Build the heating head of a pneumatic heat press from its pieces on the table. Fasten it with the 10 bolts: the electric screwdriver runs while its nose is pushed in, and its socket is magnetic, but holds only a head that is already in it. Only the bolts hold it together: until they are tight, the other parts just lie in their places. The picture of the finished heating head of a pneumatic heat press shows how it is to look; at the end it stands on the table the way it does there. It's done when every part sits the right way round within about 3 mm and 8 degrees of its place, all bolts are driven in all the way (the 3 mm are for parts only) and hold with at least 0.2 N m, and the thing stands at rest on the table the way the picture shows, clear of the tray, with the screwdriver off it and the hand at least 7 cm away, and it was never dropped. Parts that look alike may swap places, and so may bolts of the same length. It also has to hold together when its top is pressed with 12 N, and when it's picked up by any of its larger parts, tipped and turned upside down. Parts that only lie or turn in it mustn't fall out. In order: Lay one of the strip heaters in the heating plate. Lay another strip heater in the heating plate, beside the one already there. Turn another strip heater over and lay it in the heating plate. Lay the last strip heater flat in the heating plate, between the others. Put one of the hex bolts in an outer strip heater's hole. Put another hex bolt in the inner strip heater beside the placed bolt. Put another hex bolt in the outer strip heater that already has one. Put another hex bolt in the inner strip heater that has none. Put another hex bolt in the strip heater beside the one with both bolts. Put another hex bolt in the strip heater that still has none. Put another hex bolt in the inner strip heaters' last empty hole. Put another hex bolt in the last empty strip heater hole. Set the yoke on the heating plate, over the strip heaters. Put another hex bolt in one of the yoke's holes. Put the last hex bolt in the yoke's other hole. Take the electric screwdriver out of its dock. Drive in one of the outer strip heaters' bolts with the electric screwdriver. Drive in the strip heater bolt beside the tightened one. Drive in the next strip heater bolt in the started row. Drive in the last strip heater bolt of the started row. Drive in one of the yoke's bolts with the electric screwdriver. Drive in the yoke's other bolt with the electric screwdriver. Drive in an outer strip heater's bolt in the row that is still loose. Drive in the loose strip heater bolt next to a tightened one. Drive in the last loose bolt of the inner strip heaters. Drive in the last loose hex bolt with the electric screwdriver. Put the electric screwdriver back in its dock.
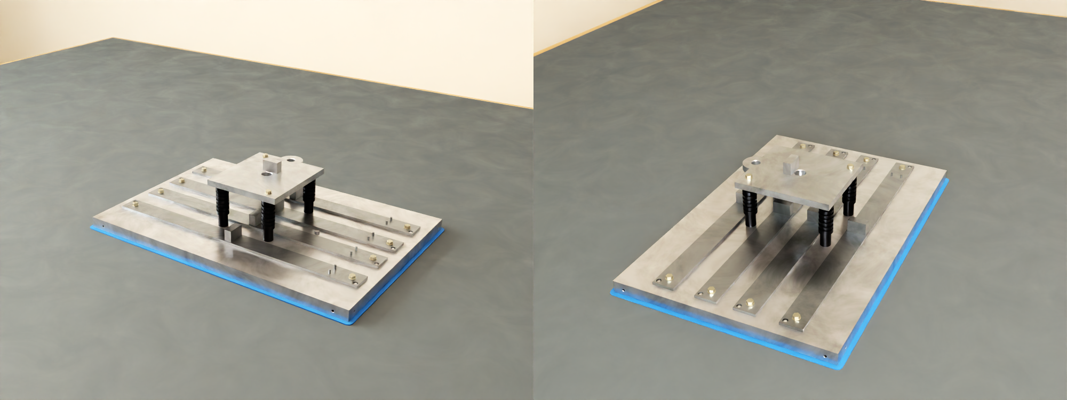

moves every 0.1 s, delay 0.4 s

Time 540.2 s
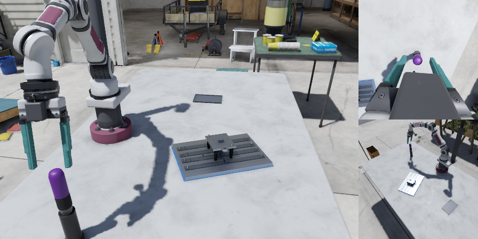C528 R428588371501595470400499496063

hold
hold
hold
hold
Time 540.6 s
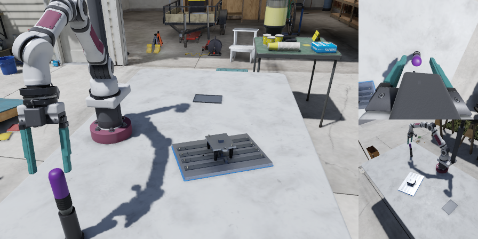C528 R427591371501595470400500497063

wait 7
R500500500500500500497
R500504500500500500507
R500508501500500500490
R500515501
R500521501500499500489
R500526501
R501529502
R501528501
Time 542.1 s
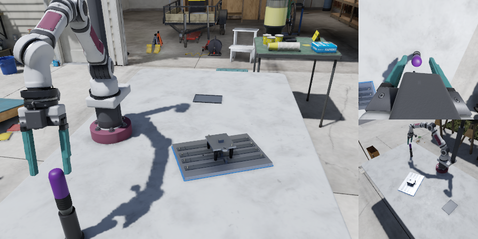C528 R427592371501595470400500497060

R501523501
R501517500
R501513500
R500508500
